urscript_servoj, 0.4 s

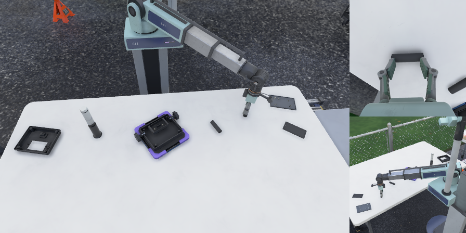R joints -49 78 146 143 0 -78 -10, 534 551 34, 0 0 -100, 86 -51 0, 60. Torso joints 685. Base. Camera 1258 71 949, -61 5 -79, 9 100 0
servoj([-0.8510, 1.3646, 0.146, 0.143, 0.0016, -1.3607, -0.1823])
rq_move(95)
set_torso([0.685])
set_base([0.000, 0.000, 0.0000])

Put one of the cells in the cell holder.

servoj([-0.8510, 1.3723, 0.145, 0.143, 0.0016, -1.3686, -0.1822])
rq_move(10)
